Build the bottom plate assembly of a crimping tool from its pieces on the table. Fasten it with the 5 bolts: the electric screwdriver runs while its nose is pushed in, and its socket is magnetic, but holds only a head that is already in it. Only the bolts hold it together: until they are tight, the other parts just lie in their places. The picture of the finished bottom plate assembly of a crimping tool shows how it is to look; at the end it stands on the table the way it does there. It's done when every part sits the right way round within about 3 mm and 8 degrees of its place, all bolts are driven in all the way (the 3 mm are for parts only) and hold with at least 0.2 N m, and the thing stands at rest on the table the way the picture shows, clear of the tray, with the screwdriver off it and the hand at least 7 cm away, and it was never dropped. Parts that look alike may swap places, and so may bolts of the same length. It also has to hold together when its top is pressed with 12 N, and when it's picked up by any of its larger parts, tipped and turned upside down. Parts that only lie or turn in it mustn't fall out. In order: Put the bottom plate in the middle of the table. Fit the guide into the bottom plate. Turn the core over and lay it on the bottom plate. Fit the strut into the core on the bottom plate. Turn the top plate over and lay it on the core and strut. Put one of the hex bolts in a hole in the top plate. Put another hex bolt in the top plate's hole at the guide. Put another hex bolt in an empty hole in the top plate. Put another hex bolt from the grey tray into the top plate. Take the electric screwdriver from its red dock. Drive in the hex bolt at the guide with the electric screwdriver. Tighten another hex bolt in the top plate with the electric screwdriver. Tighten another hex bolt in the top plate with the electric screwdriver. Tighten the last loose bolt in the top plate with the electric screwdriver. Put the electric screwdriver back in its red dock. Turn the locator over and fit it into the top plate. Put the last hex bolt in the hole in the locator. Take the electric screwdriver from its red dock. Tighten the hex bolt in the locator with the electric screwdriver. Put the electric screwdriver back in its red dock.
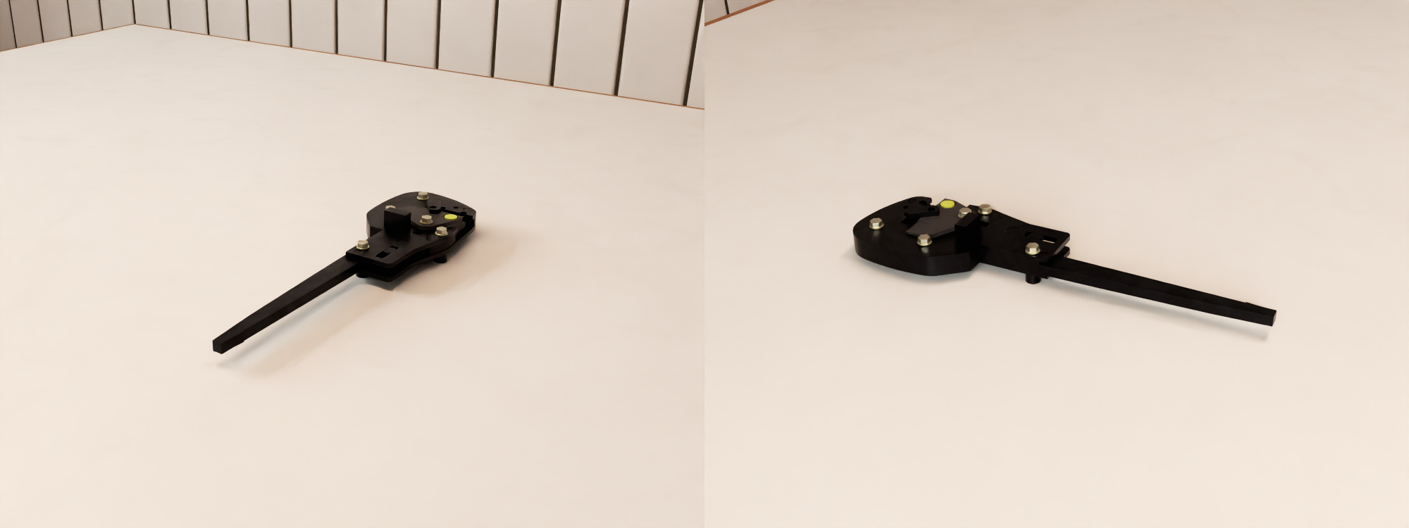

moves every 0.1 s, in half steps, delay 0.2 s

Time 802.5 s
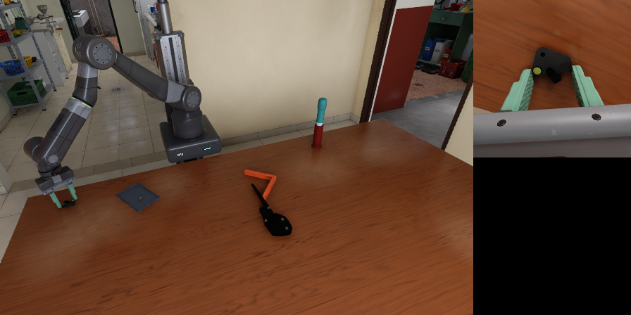C533 R335676452502600501433502425047e385551491

hold
hold
hold
hold
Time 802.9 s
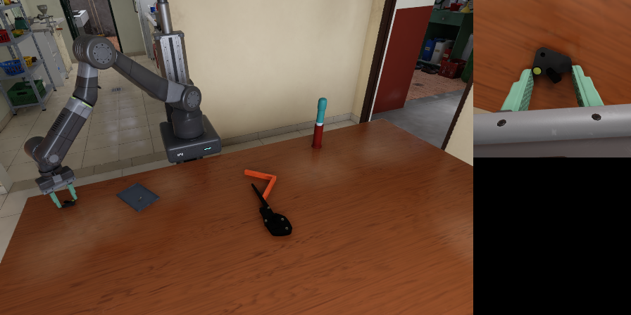C533 R334676452501600500433501425047e385551491

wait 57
R502488499
R506476498500498500500
R526468495500490500500
R551466490500482500500
R575470485500474500500
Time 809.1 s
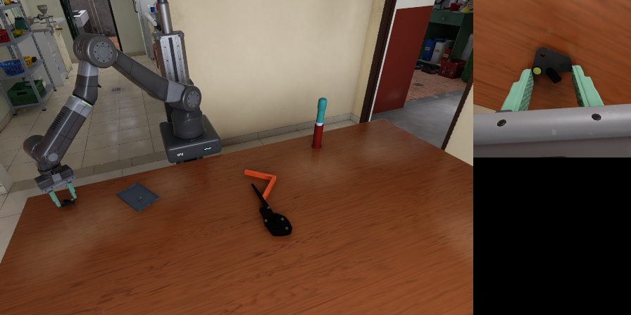C533 R335674451501600500434501425047e386549492

R591478483500466500500
R596482481500464500500
R596486481500464500497
R501498502500500500500
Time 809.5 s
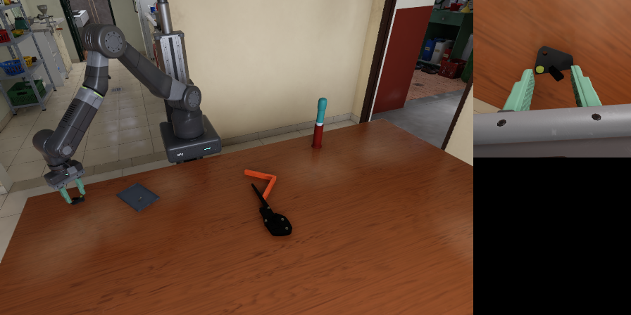C533 R350668448501600501450501413044e396542492

hold
R477502507499508498497
R504498501
R503498503500500500497
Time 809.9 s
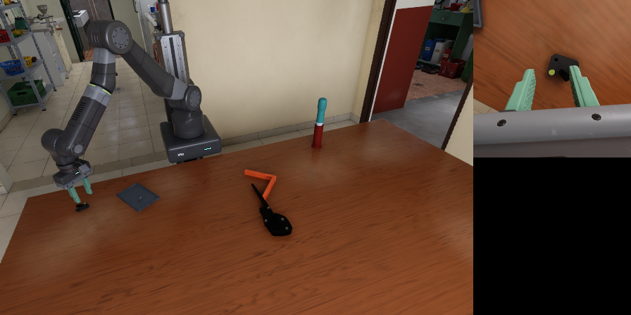C533 R355667447501600501456501410041e400541492

hold
R501498502500500500497
hold
R501498502500500500497
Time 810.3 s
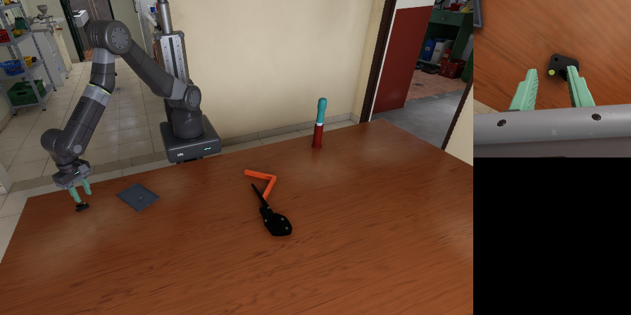C533 R355667447501600501456501410035e400541492

hold
R501500502498500501497
hold
R501498502500500500497
